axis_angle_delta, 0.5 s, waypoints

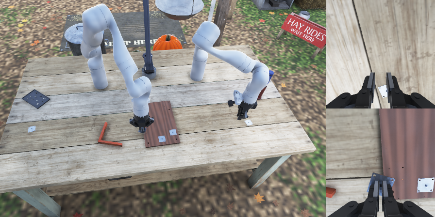R 498 -91 847, 0 0 -100, 5 100 0, 4. L 488 464 848, 0 0 -100, -98 20 0, 18. Camera 1171 -114 1844, -61 12 -78, 15 99 3

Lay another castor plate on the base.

right position: 0.7 3.3 -2.4; rotation: 0.02 0.00 1.00 20.7; gripper: 0.0
left position: -0.1 7.3 -1.2; rotation: 0.08 -0.01 1.00 3.5
